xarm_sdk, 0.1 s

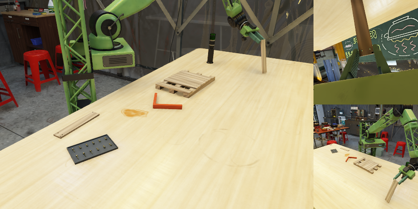R 991 -55 187, 27 -85 -46, 95 31 0, 38. Base. Camera -40 -1286 506, 25 85 -45, 96 -28 0
arm.set_servo_cartesian([990.7, -55.3, 187.5, 179.9, 62.7, 107.7])
arm.set_gripper_position(309)
base.move(0.0, 0.0, 0.0)

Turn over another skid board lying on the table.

arm.set_servo_cartesian([978.6, -18.4, 166.4, 180.4, 63.1, 108.0])
arm.set_gripper_position(282)
base.move(-0.1, -0.2, 0.0)
